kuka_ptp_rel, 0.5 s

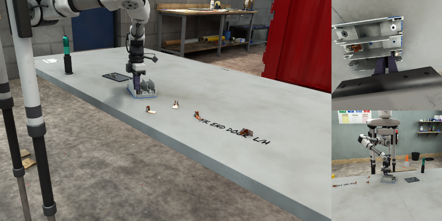R joints 69 105 -118 126 -94 59 73, 604 -88 796, 0 0 -100, -32 -95 0, 9. Torso joints 650. Base. Camera -194 -1081 1210, 65 65 -38, 72 -70 4

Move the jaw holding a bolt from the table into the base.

PTP_REL {A1 -0.15, A2 -0.15, A3 0.07, A4 -0.15, A5 0.00, A6 0.12, A7 2.76}
GRIP(0.4)
